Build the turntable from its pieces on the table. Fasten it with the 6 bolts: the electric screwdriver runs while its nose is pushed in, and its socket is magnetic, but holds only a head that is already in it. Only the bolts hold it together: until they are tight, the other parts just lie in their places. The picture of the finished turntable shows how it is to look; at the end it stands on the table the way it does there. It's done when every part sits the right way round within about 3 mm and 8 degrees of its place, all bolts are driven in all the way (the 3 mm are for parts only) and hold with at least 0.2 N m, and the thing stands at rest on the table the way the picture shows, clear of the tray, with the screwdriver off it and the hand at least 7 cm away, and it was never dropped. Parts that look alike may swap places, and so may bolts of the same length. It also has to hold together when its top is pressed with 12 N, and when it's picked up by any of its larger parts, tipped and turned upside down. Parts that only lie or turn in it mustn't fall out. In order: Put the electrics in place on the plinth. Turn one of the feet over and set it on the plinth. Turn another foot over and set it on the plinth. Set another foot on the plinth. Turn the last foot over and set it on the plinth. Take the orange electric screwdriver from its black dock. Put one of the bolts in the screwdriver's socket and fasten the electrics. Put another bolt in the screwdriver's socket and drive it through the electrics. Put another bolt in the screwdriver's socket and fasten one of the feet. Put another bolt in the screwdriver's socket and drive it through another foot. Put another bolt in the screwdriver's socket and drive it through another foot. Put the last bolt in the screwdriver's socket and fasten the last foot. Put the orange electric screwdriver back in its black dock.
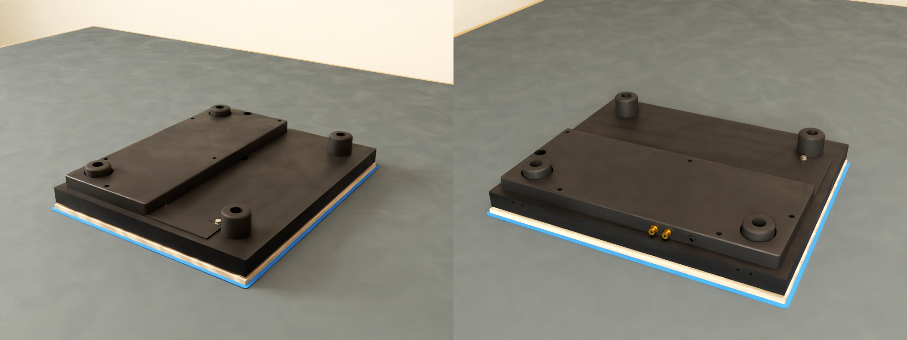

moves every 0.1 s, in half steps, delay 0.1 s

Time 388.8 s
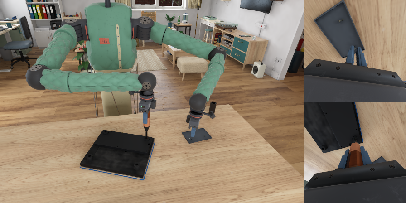C531 R494648451498600500525500597031e368594463 L559684462499600501469501405009e609601575

L497522503500494500500
L496514501
L496508501
L497506503
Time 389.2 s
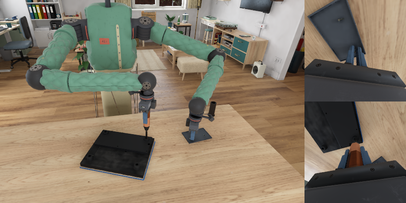C531 R494648451498600500525500597031e368594463 L559688462499600501473501404009e608603575

hold
L499500503
hold
hold
